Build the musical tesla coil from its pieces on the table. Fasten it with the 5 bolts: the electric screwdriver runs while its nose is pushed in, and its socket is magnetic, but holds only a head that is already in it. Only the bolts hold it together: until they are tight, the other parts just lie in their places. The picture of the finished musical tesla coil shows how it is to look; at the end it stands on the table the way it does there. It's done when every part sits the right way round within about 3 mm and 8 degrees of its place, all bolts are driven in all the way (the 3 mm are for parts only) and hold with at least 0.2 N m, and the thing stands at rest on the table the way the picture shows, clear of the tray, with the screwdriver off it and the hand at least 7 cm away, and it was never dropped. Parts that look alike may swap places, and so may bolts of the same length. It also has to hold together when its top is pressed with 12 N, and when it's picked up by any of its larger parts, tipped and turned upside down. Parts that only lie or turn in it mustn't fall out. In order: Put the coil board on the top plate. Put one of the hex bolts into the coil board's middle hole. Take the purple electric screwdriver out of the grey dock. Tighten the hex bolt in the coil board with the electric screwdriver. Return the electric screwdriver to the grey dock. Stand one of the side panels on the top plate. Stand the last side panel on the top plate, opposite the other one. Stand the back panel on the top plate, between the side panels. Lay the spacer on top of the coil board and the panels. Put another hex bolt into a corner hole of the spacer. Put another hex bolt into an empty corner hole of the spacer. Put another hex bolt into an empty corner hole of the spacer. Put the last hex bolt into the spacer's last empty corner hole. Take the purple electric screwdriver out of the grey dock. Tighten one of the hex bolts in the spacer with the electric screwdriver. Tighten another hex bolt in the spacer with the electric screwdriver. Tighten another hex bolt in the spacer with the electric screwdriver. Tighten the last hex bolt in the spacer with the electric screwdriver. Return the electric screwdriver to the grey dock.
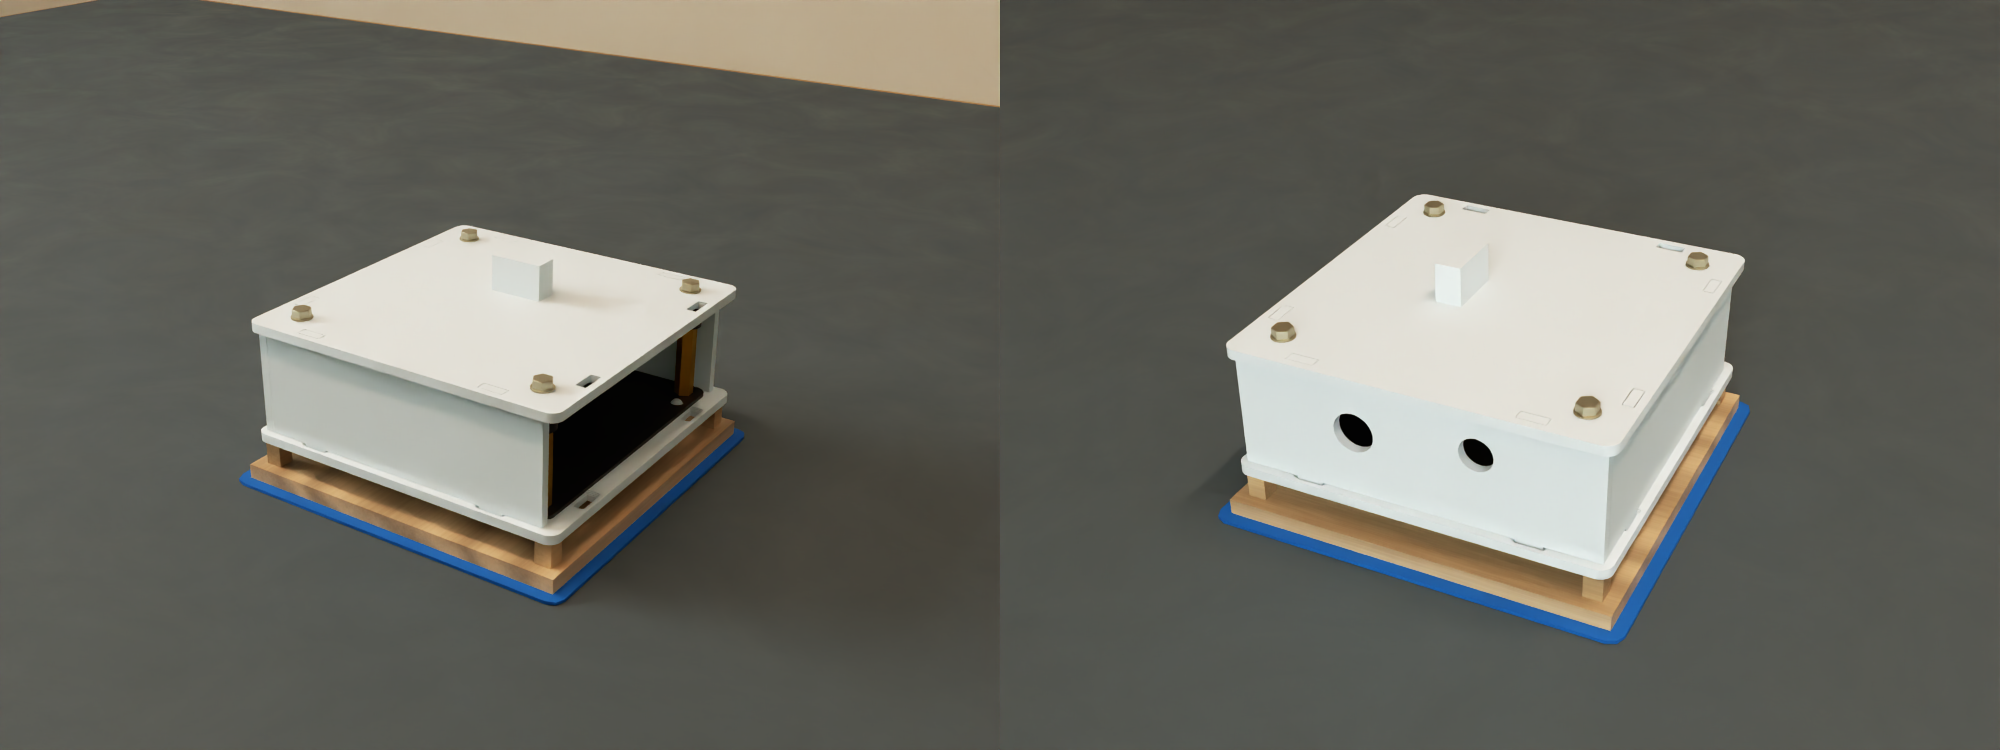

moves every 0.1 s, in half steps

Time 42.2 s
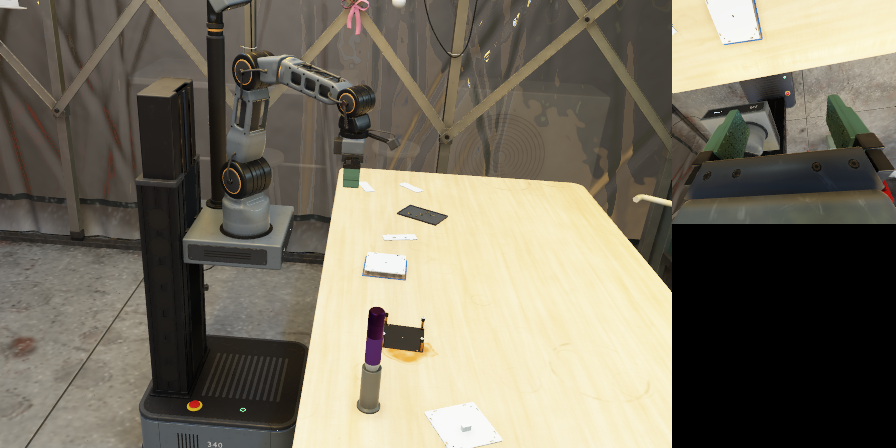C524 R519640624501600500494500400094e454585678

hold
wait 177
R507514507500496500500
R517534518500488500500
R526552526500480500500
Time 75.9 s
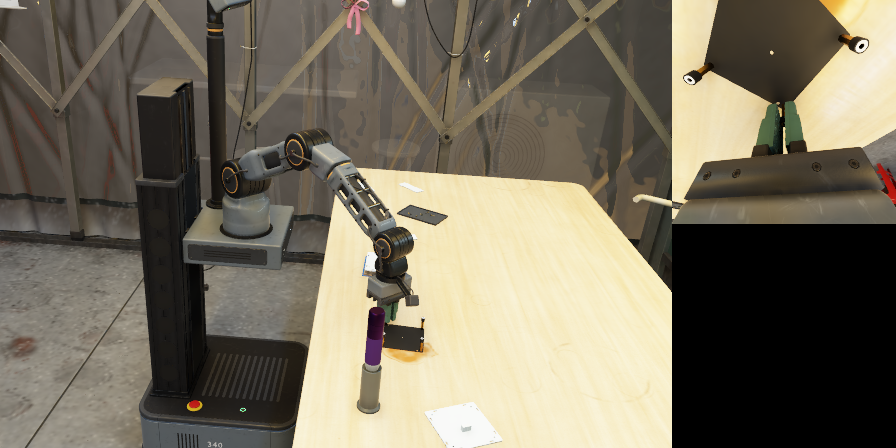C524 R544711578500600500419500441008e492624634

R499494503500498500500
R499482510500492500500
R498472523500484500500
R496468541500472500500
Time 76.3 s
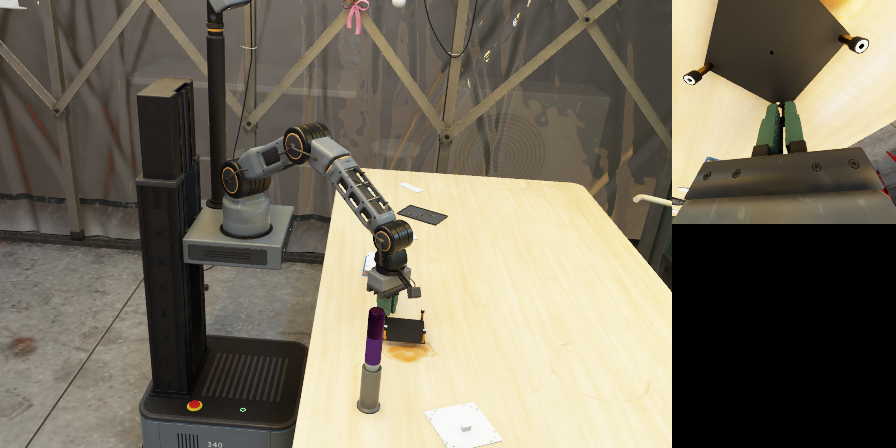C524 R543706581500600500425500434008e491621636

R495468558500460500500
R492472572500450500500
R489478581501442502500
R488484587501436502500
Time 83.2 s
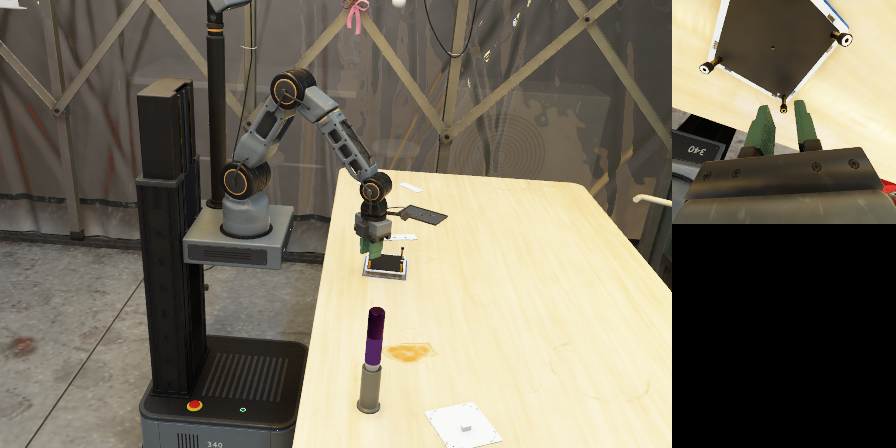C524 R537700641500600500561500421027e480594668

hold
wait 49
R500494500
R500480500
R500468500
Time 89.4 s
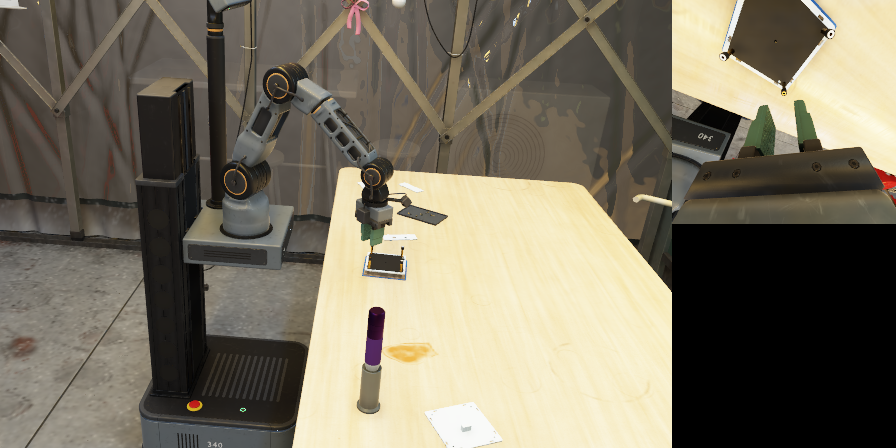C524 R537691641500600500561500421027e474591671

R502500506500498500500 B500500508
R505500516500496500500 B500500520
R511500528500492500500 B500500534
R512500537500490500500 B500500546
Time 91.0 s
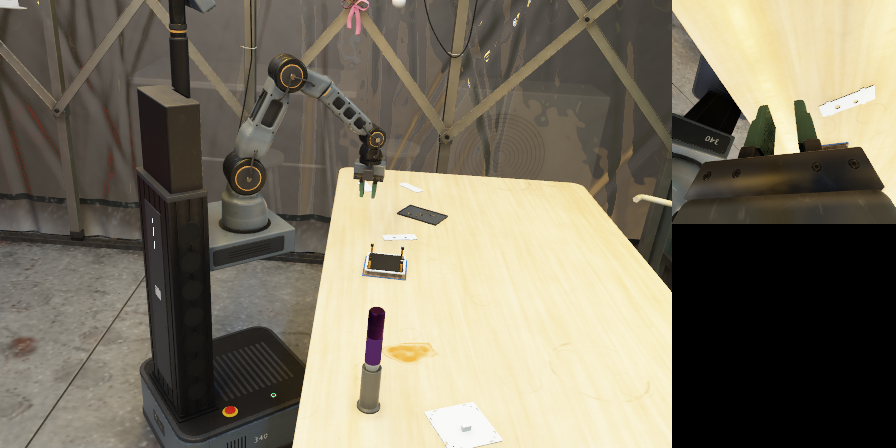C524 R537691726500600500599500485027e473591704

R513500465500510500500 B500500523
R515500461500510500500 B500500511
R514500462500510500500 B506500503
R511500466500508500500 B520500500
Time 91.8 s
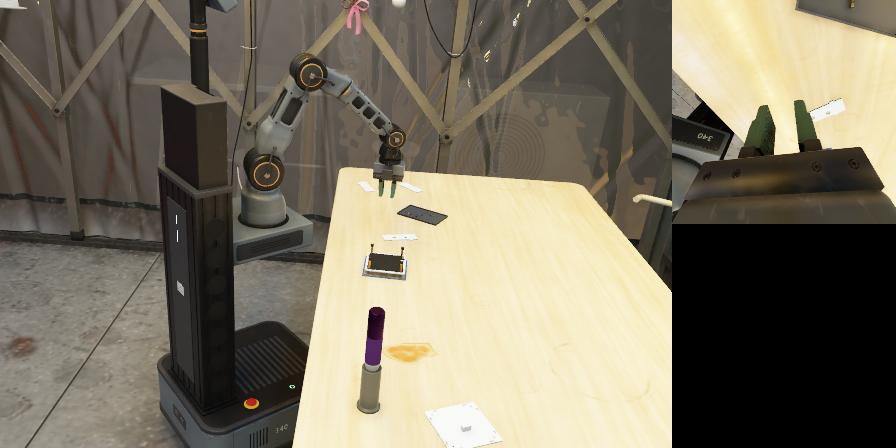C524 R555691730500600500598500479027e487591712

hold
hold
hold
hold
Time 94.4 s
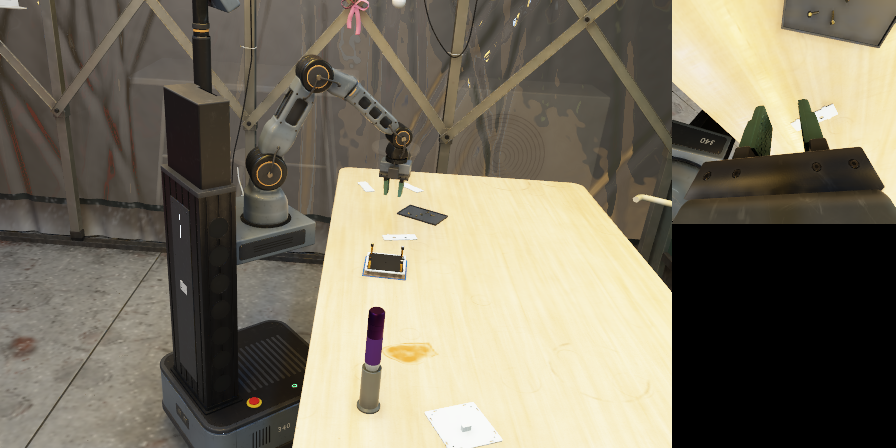C524 R560690733500600500596500473039e492593715

R551496524500520500519
R555498526502520499500
R556498528502520499516
R555498529500520500500
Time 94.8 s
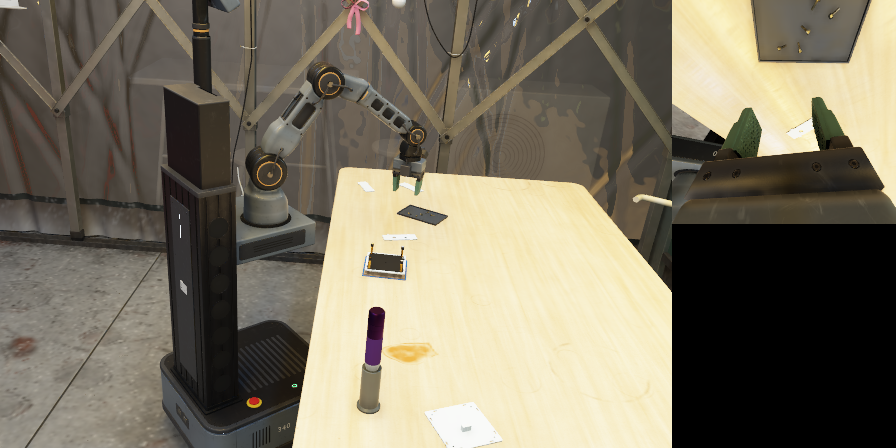C524 R572690738500600501591501459067e501599718

R552498528500520500513
R546498523501518497500
R539498515501514497505
R528498510500510500500
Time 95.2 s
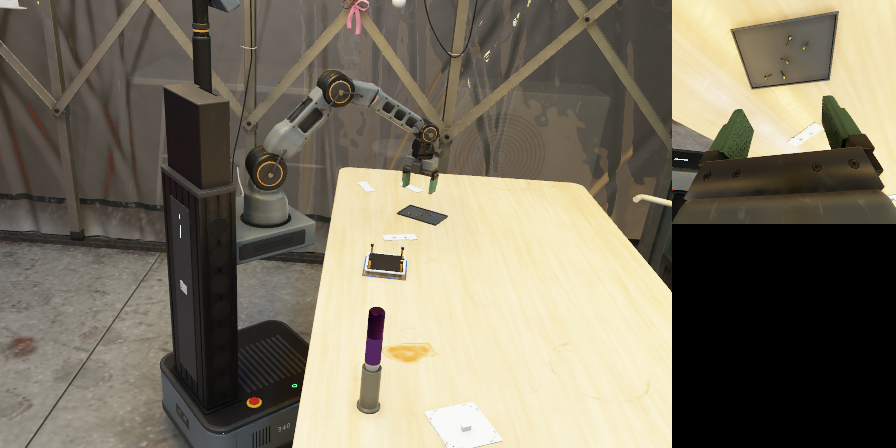C524 R582689743500600501585500447084e508605720

R517498508500506500500
R507500503
hold
hold
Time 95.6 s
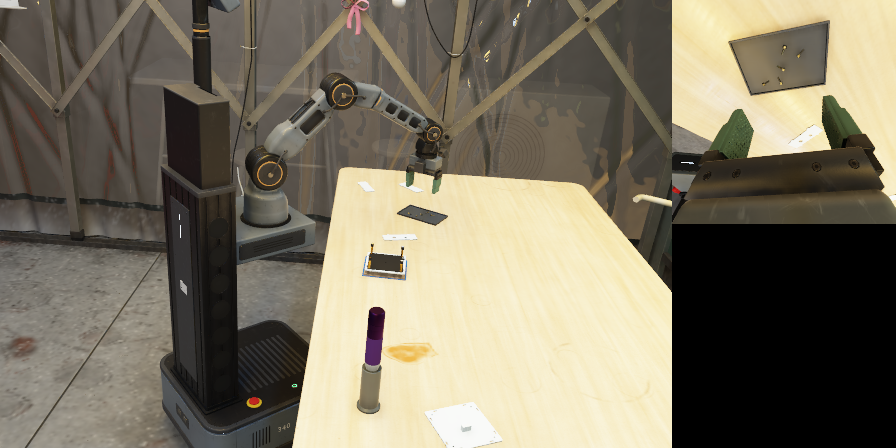C524 R584689744500600501583500445084e510606721

hold
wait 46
R500500500500500500493
R503508501500490500500
R504522499500474500482
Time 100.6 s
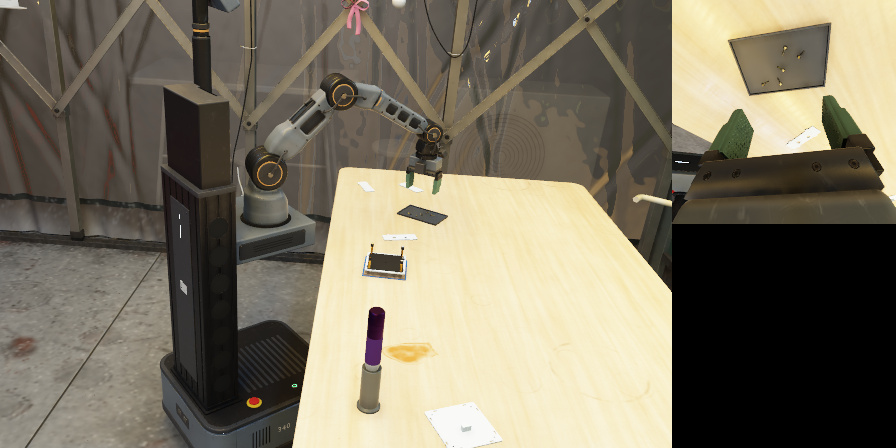C524 R584691744500600501586500450080e510606721

R506532498500462500500
R506536498500454500480
R507540500500450500500
R509542499500448500487
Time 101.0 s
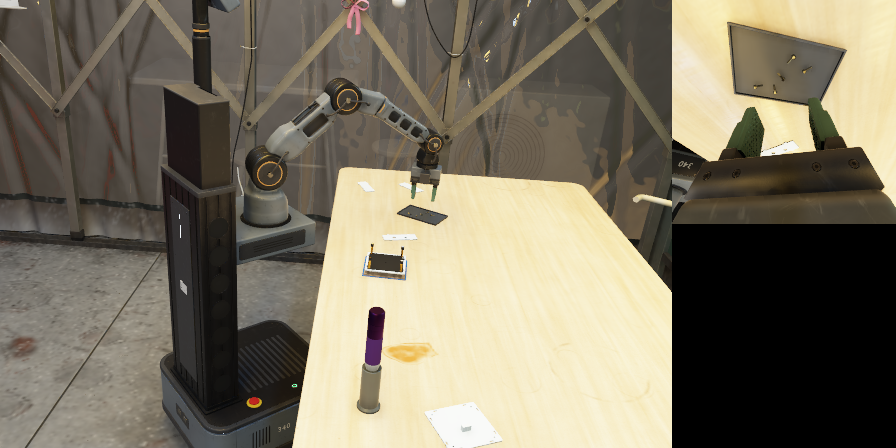C524 R586699744500600501599500483051e513610722

R508542497500448500500
R508540497502448499490
R508538497500452500500
R508532497500458500495
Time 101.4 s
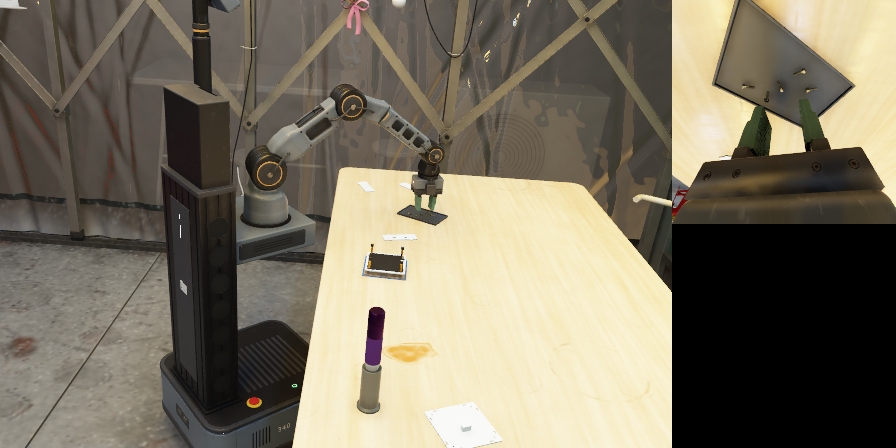C524 R588708743500600501598500521032e517614722

R504524499500466500500
R503518501500476500500
R503510501500486500500
hold
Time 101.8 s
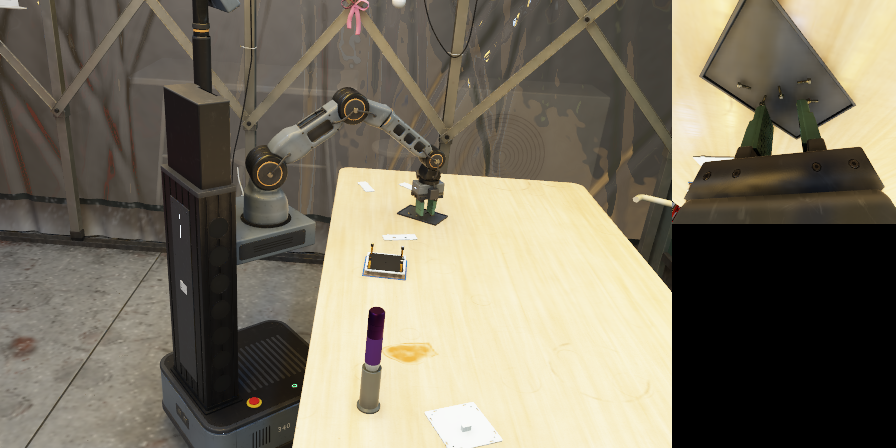C524 R589711743500600501593500536032e519617723

R500500500
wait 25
R500500500500500500488
R500502500500494500500
R501506502500484500480
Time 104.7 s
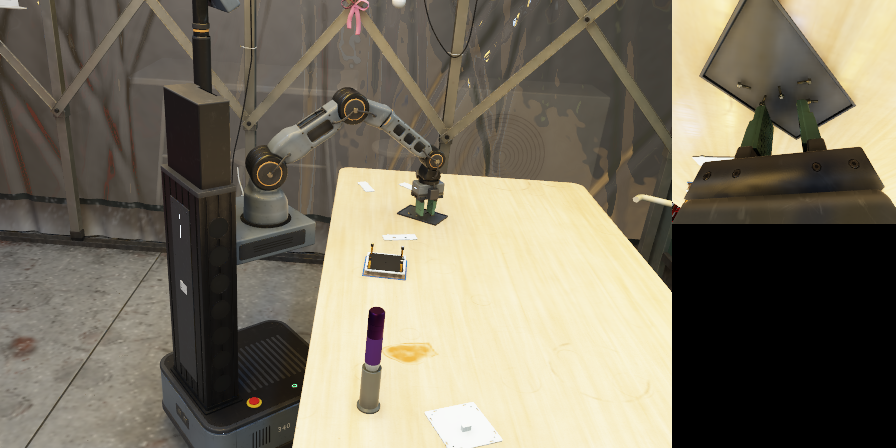C524 R588711743500600501593500537028e519617723

R502510503500482500500
R501510502500484500500
R501508502
R500508500
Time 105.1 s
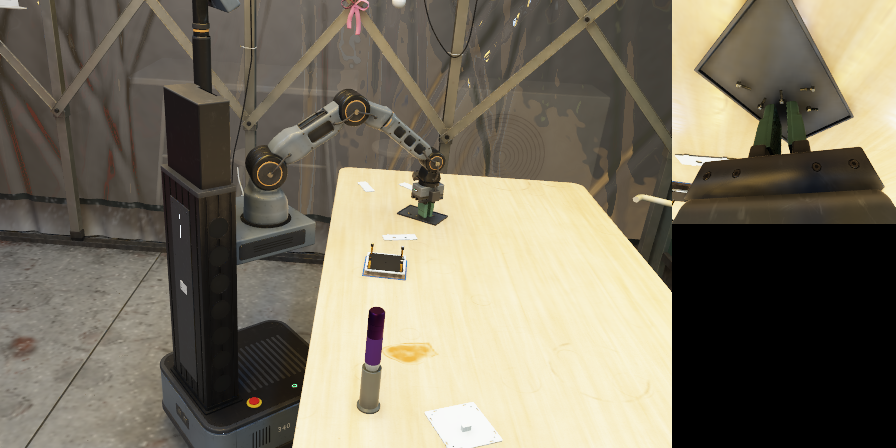C524 R589713744500600501588500547012e520618723

R500510500500498500500
R502510499
R502508499
R500506500
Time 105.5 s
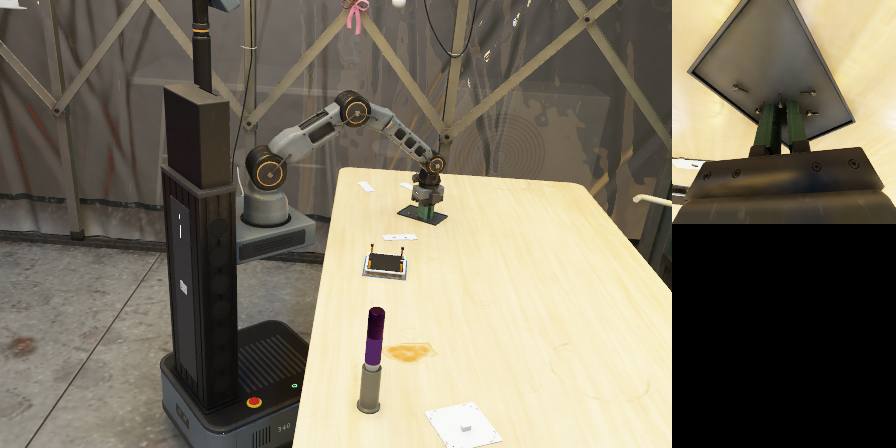C524 R589715744500600501588500548012e521619723

R500500500
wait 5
R500500500500500500489
hold
hold
hold
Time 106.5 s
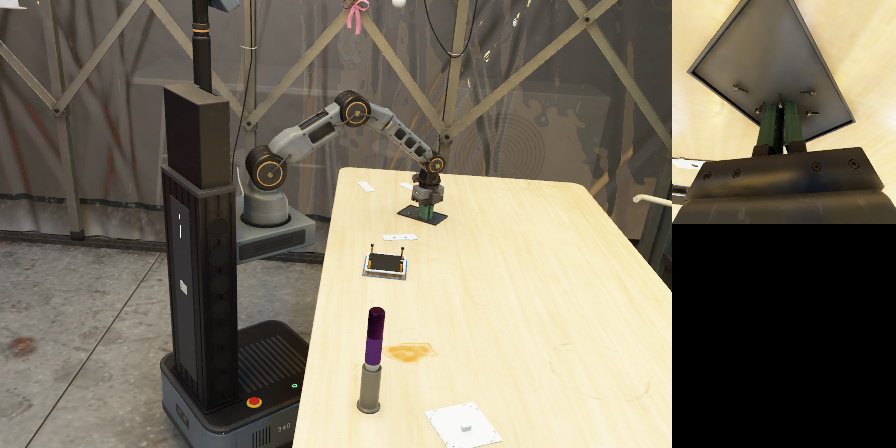C524 R589715744500600501588500548006e521619723

hold
hold
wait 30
R498490494498500501500
R496476486493500504500
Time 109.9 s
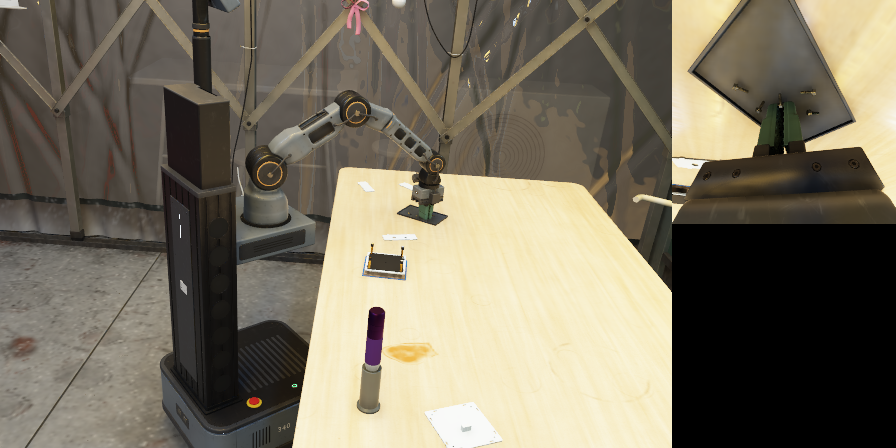C524 R589714743499600500588500548006e520619723

R492464469485498510500
R485458452478496517500
R478456433468498524500
R472456418460498526500
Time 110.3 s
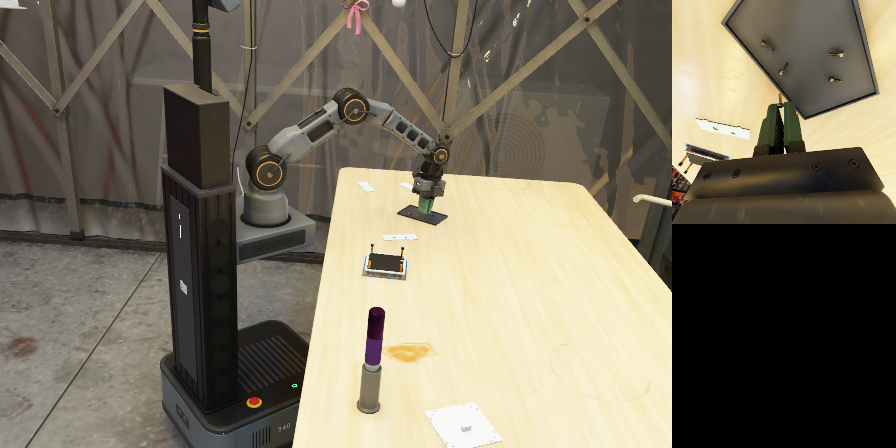C524 R586706733488598484586518548006e519617722

R469460408456502524500
R464466402456506517500
R461474401456510505500
R458478403458514494500
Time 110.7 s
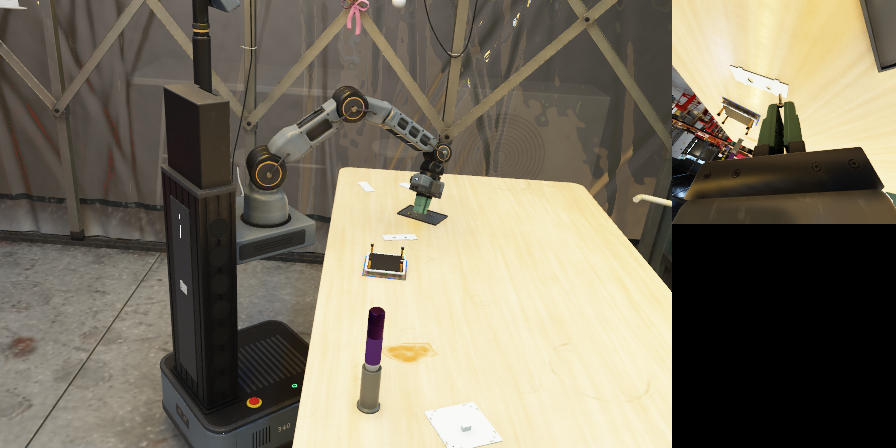C524 R578698713475586456584542535006e518614719

R454480404460518486500
R453482402461518480500
R453484402460516479500
R454486404459514477500
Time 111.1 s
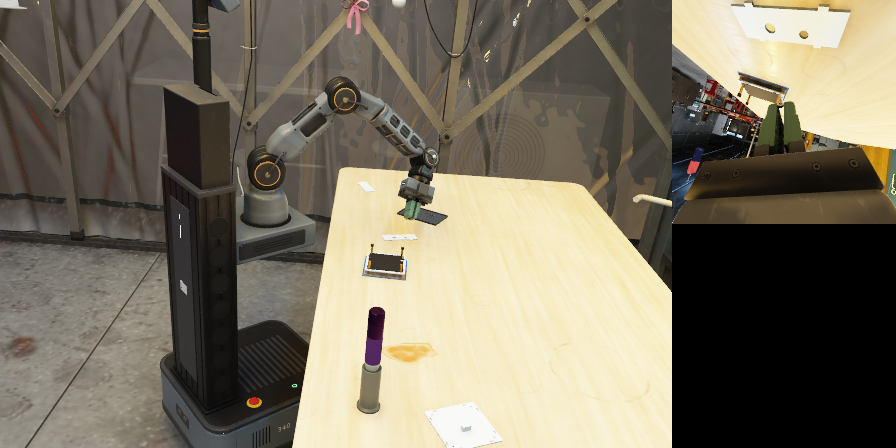C524 R568694692478573435592537511006e512607714

R455492403458512480500
R457496401455508482500
R458500403454504485500
R455502403454502487500
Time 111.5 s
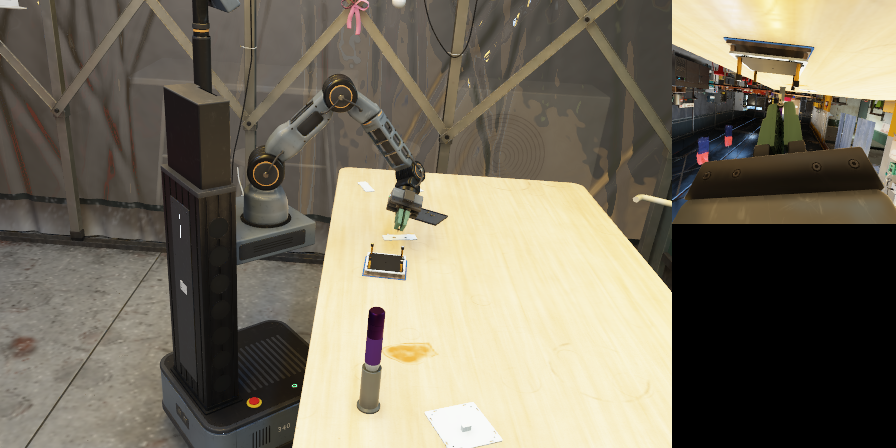C524 R558693670482551416597525494006e510605709

R458502410455500489500
R465502420458500491500
R471502438467500493500
R478500452477498494500
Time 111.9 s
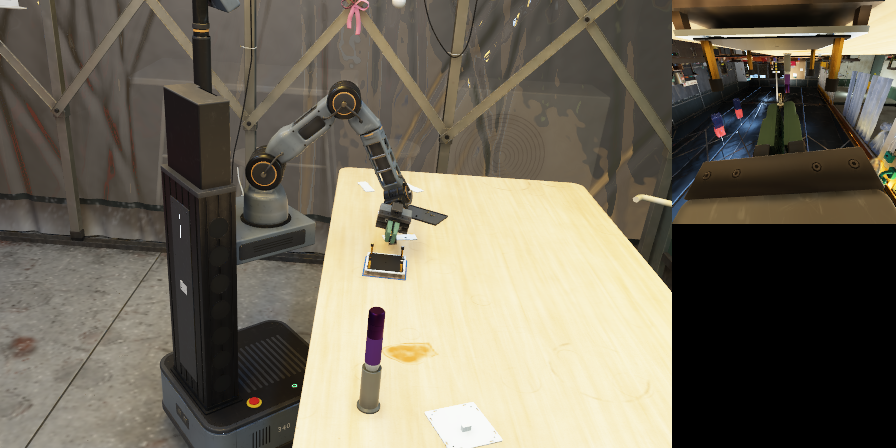C524 R550693653484525404598516488006e514609703

R487500473486498497500
hold
hold
hold
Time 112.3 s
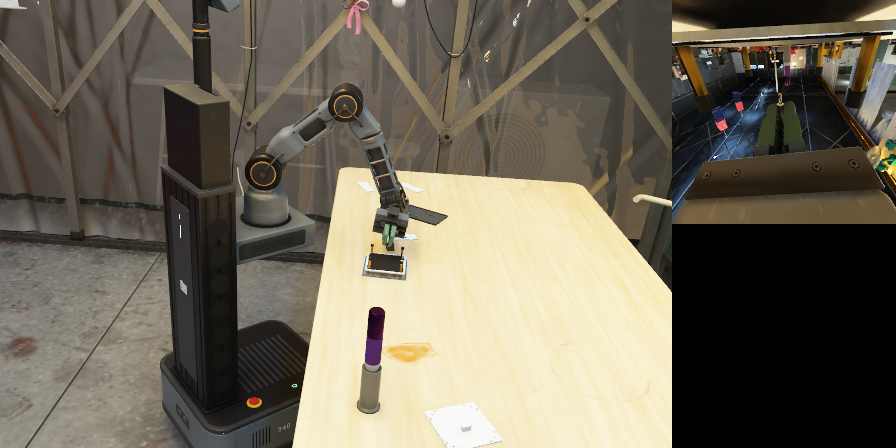C524 R549693649485519403598514488006e515610701

hold
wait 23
R499504498
R501516497
R502526499
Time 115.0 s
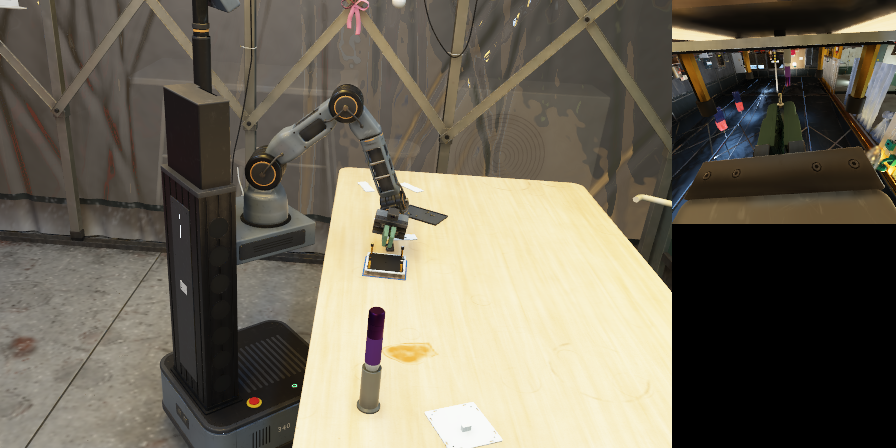C524 R549695649485519403598514488006e516611701

R503530501
R501528502502500499500
R500522500
R500516500
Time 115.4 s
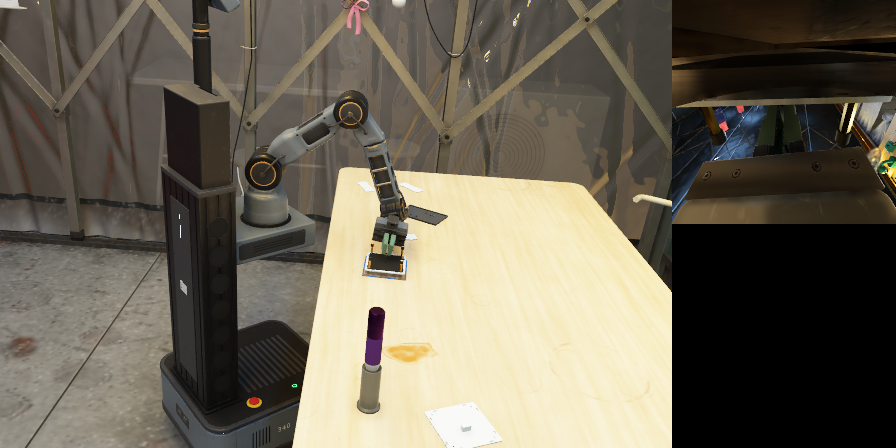C524 R549701649485519403598514488006e520615701

hold
hold
hold
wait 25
R500504500
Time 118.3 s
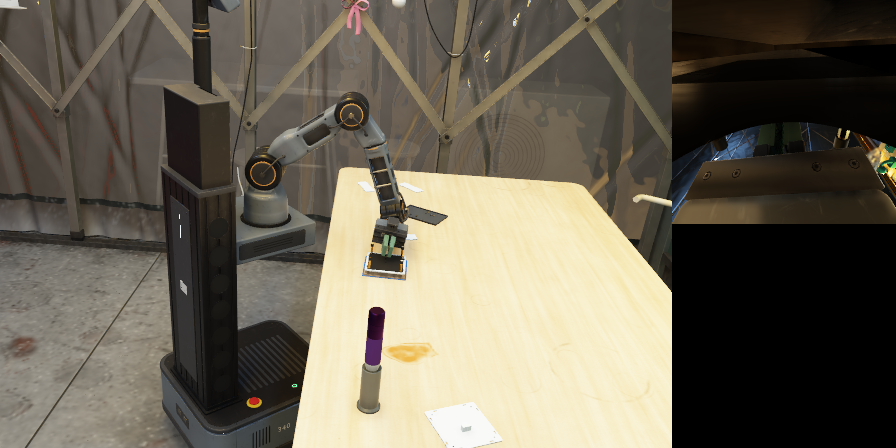C524 R549702649485519403598514488006e520615701

R502506499500498500500
R502508499
R500508500
R501506502
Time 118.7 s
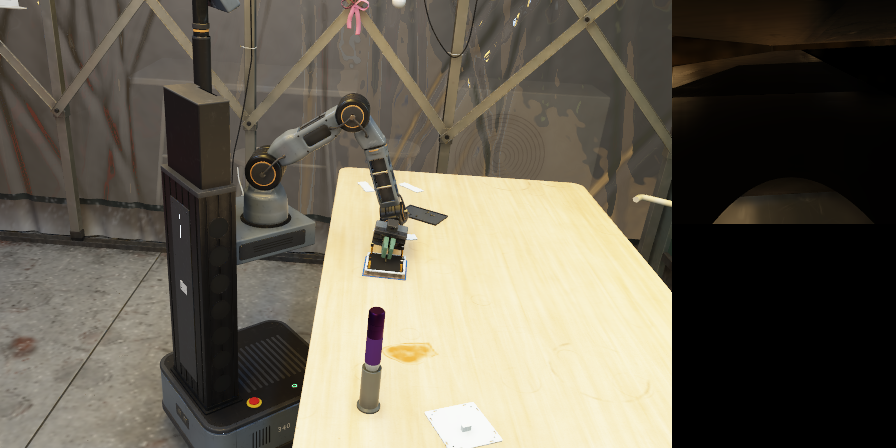C524 R549703649486519403598514488006e521617701

R501504502
R500504500
R500506500
R500506500
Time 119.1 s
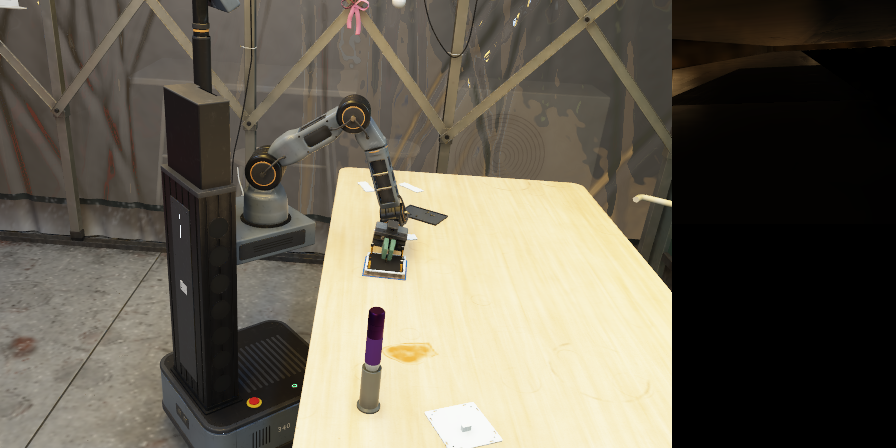C524 R549704649486519403598514488006e522617701

R500506500
R500504500
R500504500
R500504500
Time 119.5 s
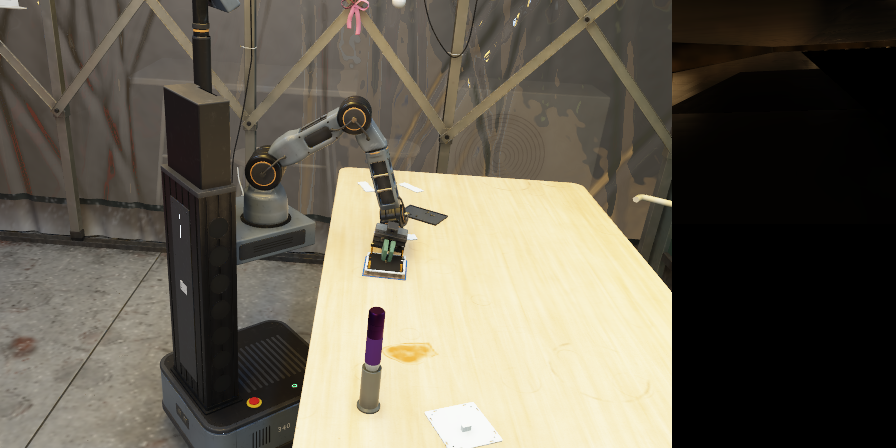C524 R549705649486519403598514488006e522618701

R502506499
hold
R500500500500500500500
hold
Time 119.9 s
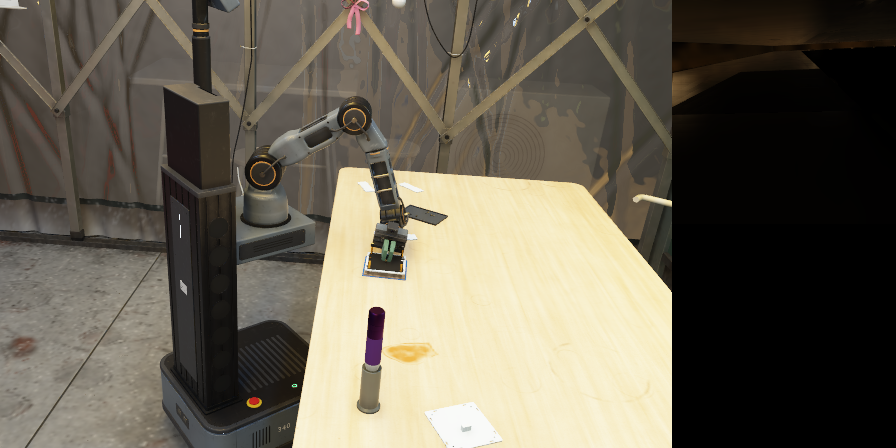C524 R549705649486519403598514488006e522618701

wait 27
R499500498500500500515
R499500498500500500507
hold
hold
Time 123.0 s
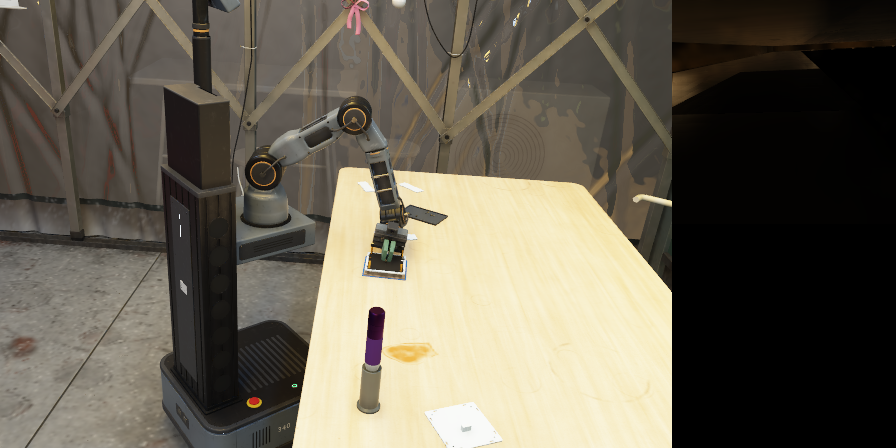C524 R549705649486519403598514488010e522618701

hold
hold
hold
R500492500
R501484502
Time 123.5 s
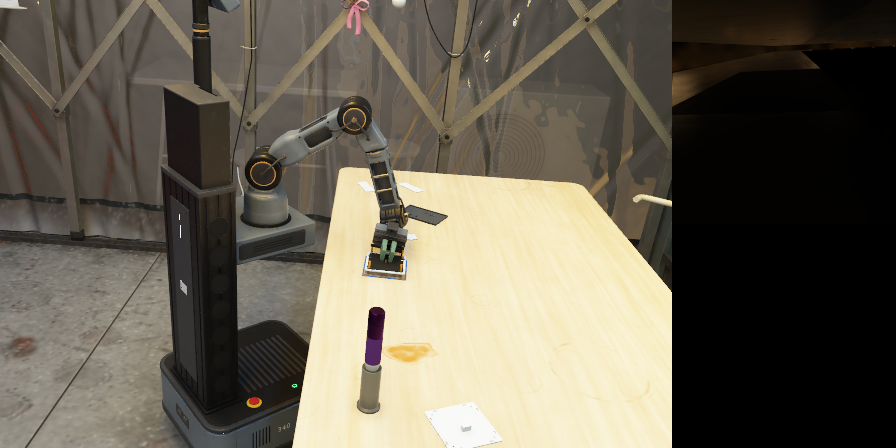C524 R549705649486519403598514488013e522618701

R501474502
R503468501
R502466499
R500466500
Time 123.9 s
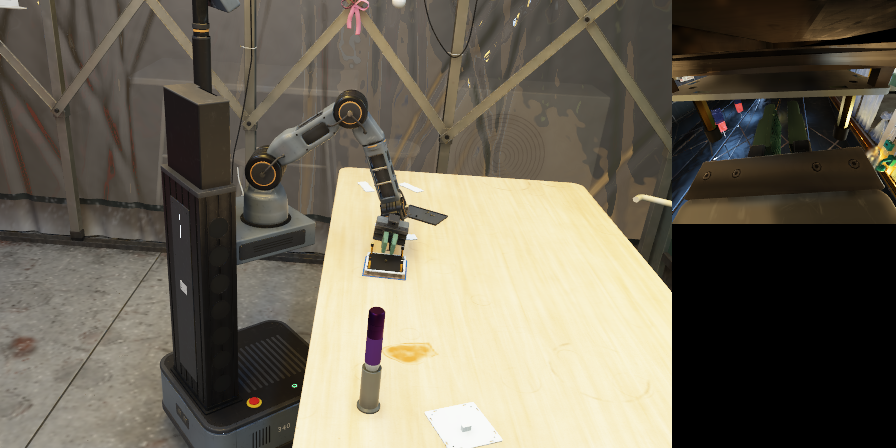C524 R550698649486519403598514488013e519613701

R500472500
R500478500
R500488500
hold
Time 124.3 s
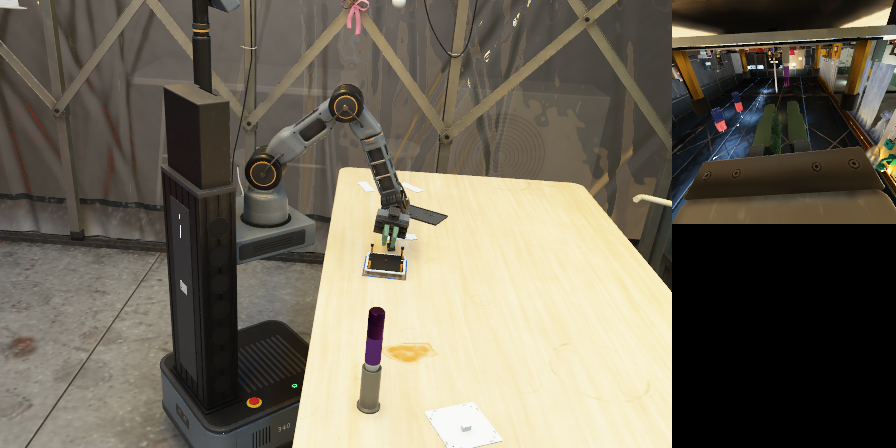C524 R549694649486519403598514488013e516610701

hold
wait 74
R500498500
R500486500
R499472498
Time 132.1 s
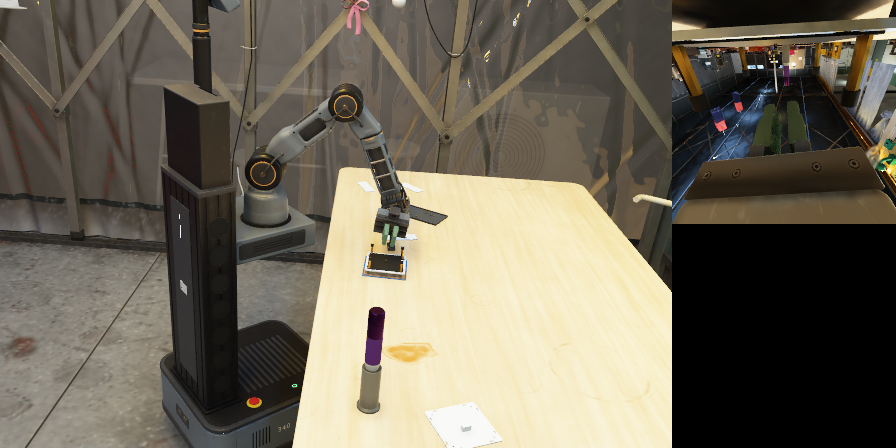C524 R550692649486519403598514488013e515609701

R499466498
R499466498
R500472500
R500478500
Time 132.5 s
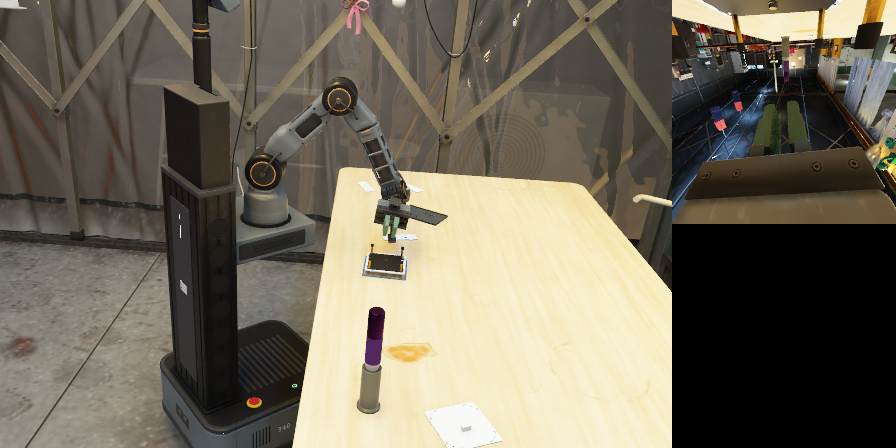C524 R549686649486519403598514488013e510605701

R500488500
R500496500
hold
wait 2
B500500503
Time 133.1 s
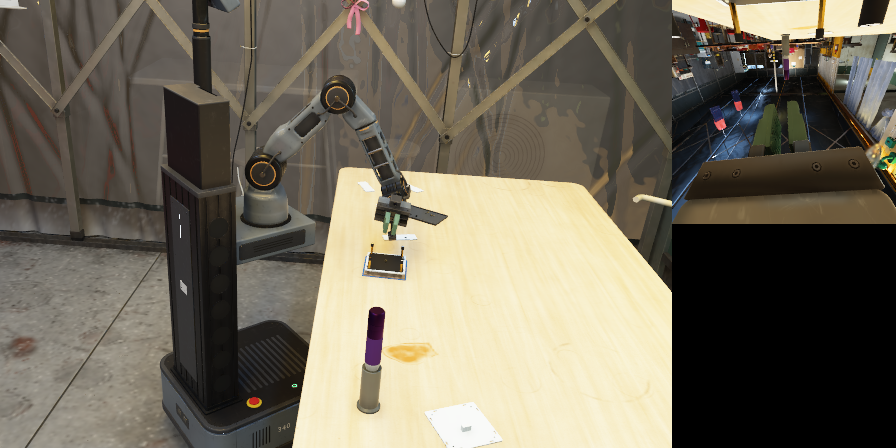C524 R549684649486519403598514488013e509604701

R502500506500498500500 B500500510
R507500517500496500500 B500500522
R511498528500492500500 B500500533
R513500534500490500500 B500500543
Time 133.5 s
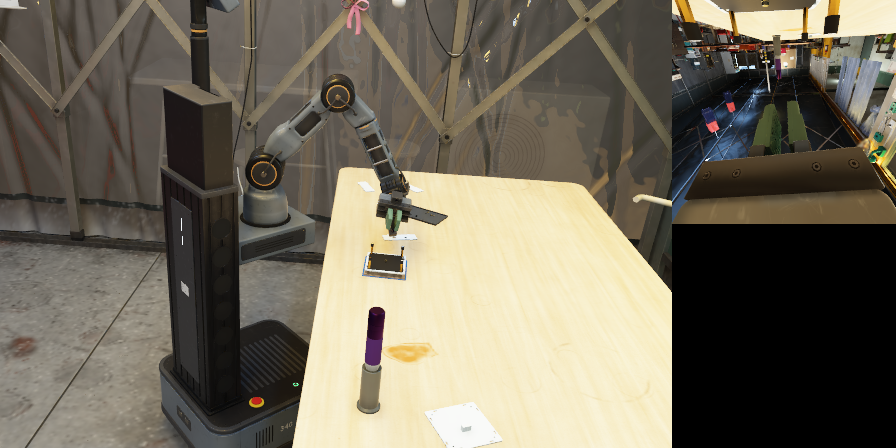C524 R553684659495519402599514497013e509604707

R510500534500492500500 B500500551
R508500531500492500500 B500500559
R506500527500492500500 B500500565
R505500526500494500500 B500500571
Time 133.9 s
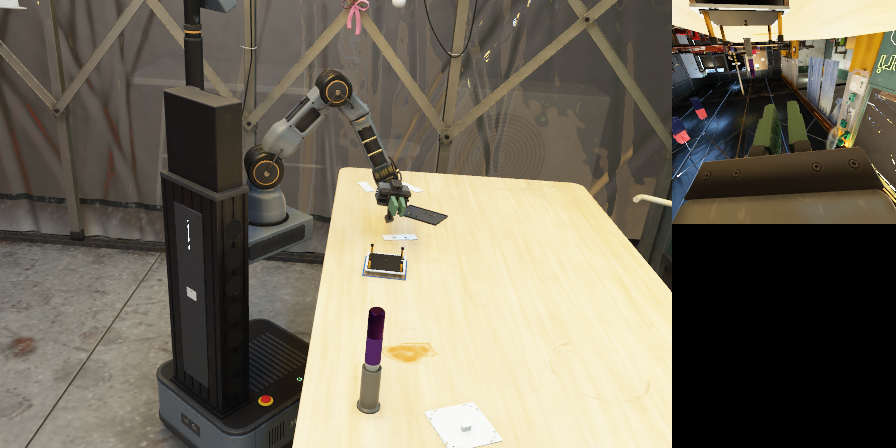C524 R559684685518519403597514521013e505604721

R503500522500494500500 B500500574
R499500517 B500500578
R497498514502496499500 B500500579
R499500510 B500500579
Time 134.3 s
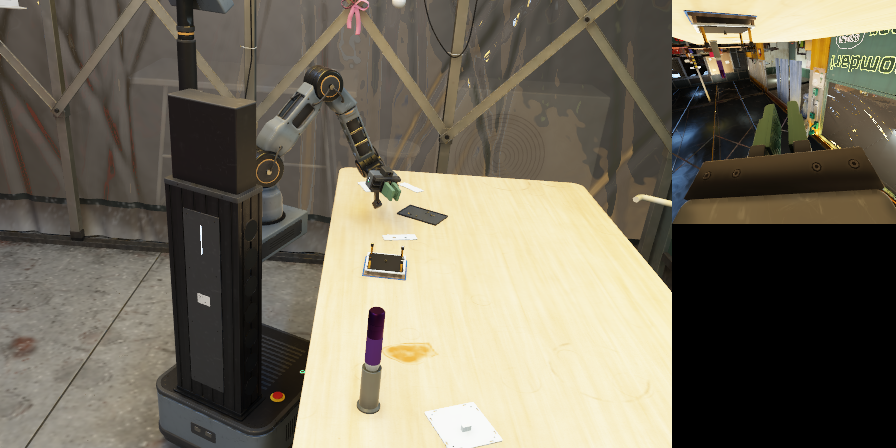C524 R558684715543519412588513546013e496603736

B500500578
B500500575
R501500494500502500500 B500500571
R504500488 B500500565
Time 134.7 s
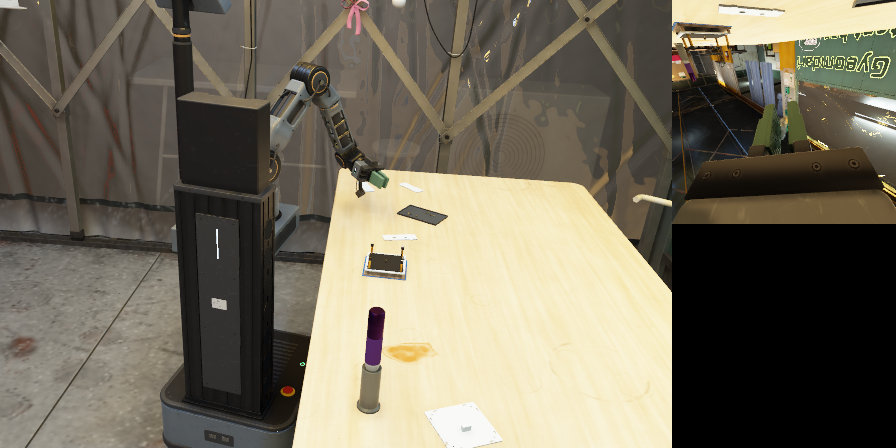C524 R551684740562519424575513564013e486603746

R508500483500504500500 B500500557
R510498479500506500500 B500500549
R512500475500508500500 B500500540
R514500474500508500500 B500500531
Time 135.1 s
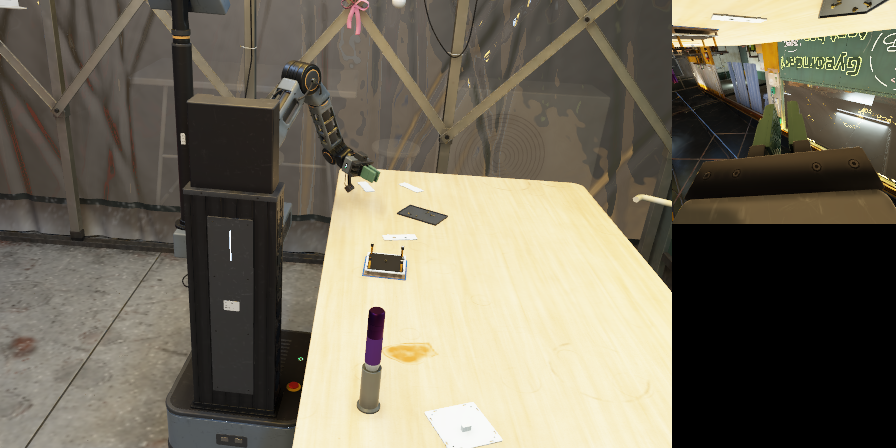C524 R545684752570519431568513572013e480603750

R515500471500508500500 B500500520
R518500469500508500500 B500500509
R518500469500508500500 B497500502
R514500474500508500500 B490500499
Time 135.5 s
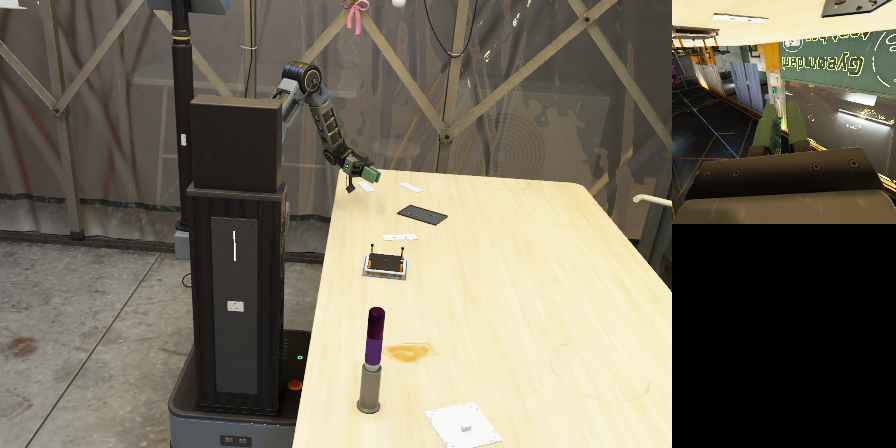C524 R547684749568519430569513571013e481604749

R508498480500506500500 B480500499
R505498490 B471500500
B463500500
B455500500
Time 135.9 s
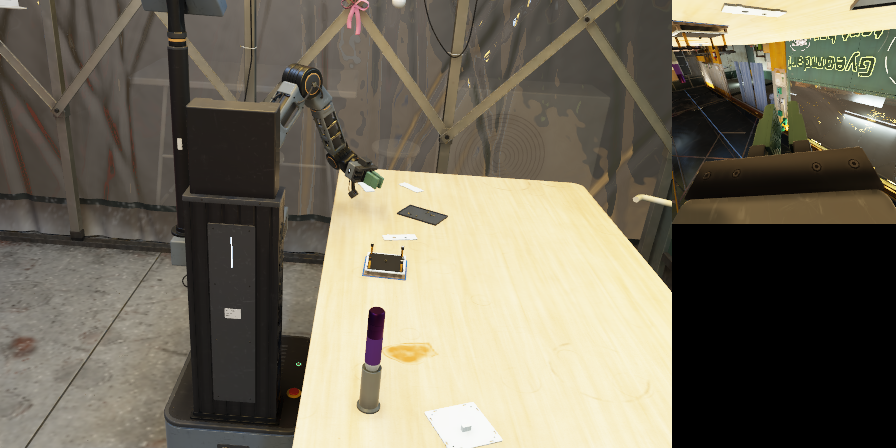C524 R547684735566519428571513569013e481604736

R499500498 B448500500
B442500500
B438500500
B434500500
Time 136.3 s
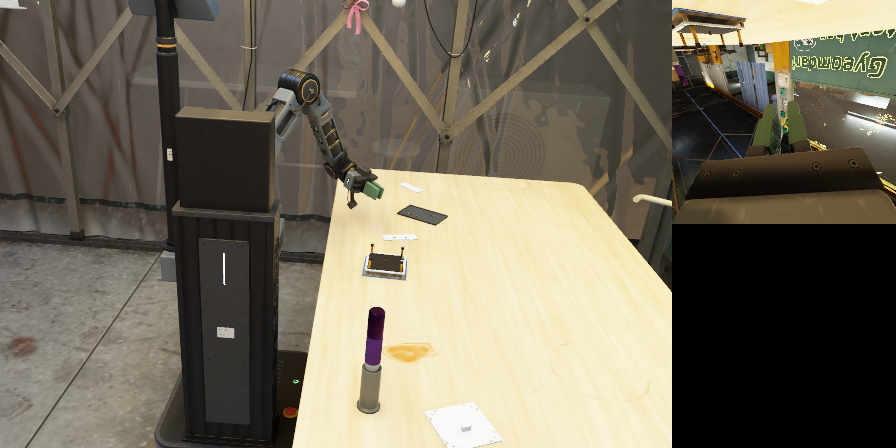C524 R546684710566519428571513569013e480604712

B432500500
B431500500
B432500500
B434500500
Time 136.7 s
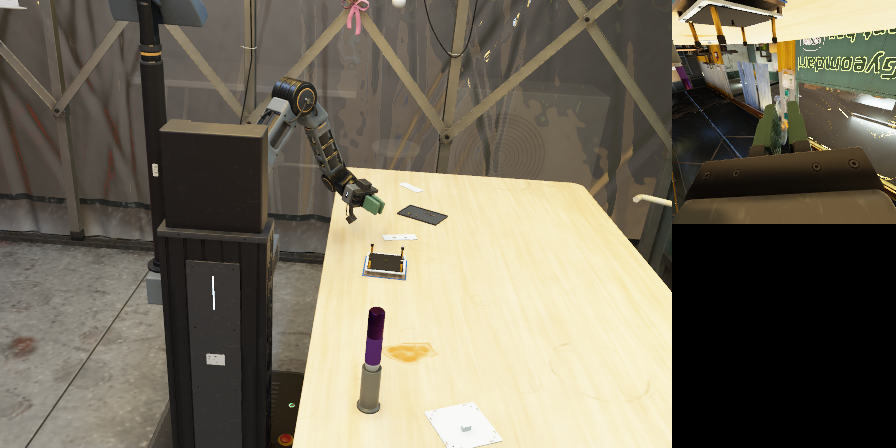C524 R544684680566519428571513569013e479604682

B436500500
B441500500
B447500500
B453500500
